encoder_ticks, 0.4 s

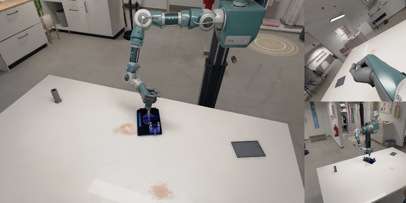R joints 6 93 -63 84 37 65 116, 376 -409 214, 18 97 -19, 98 -19 -2, 0, tips 35 65 102, 20 41 65, 5 37 68, -9 29 68, -20 28 68. Torso joints 763. Base. Camera 1165 -444 886, -75 -1 -66, -2 100 0
2115,3107,1327,2999,2473,2783,3368,0,35,65,102,20,41,65,5,37,68,-9,29,68,-20,28,68,763,0,0,2048

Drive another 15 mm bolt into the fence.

2111,3111,1323,2999,2478,2792,3364,0,34,67,101,20,46,55,5,43,55,-11,42,50,-21,39,47,763,0,0,2048
